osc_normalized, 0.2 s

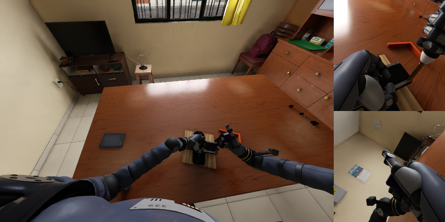R 376 -175 222, -34 90 26, 94 32 10, 0, tips 67 96 78, 21 33 76, 5 29 66, -11 27 60, -27 35 69. L 403 -162 71, -21 -76 -61, -96 26 0, 3, tips 17 -34 106, 18 -60 108, 6 -43 74, -10 -40 66, -21 -39 60. Base. Head 9 50. Camera 125 13 694, 63 10 -77, 16 -99 0

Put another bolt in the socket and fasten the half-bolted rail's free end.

[0.002, 0.002, -0.014, 0.000, 0.000, 0.000, 1.00, 0.000, 0.000, 0.000, 0.000, 0.000, 0.000, 0.000, 0.000, 0.000, -0.005, -0.002, -0.007, 0.000, 0.000, 0.000, 0.000, 0.000, 0.000, 0.000, 0.000, 0.000, 0.94, 0.000, 0.000, 0.000, 0.000, 0.000, 0.000, 0.000, 0.000, 0.000, 0.000, 0.000, 0.000, 0.000, 0.000, 0.000, 0.000, 0.000, 0.000, 0.000, 0.000]
